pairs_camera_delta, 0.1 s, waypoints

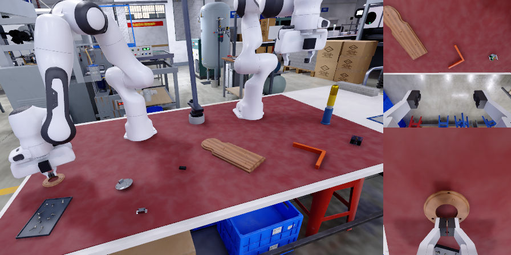R -574 190 789, 6 90 44, 83 -29 48, 2. L 414 -261 755, 6 90 44, 96 -17 22, 80. Camera 519, -6 -90 -44

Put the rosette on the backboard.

R: position x=+0 y=+14 z=+7 rotation rx=+0.0 ry=-0.1 rz=+0.0 grip=+4 | L: position x=+0 y=+1 z=+0
